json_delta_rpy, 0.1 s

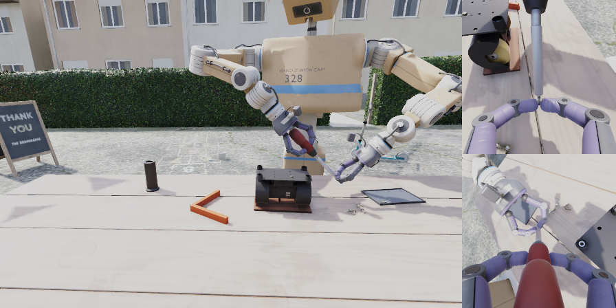R 392 -2 153, 0 69 -73, 72 -50 -48, 23, tips 0 -20 130, 0 19 130. L 393 84 57, 2 -70 -71, -100 -1 -1, 2, tips 0 10 128, 0 -9 129. Base. Camera 1184 -59 366, -93 -24 -28, -24 97 -2

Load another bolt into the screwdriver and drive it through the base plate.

{"right": {"grip": 0.06}, "left": {"grip": 0.06}}
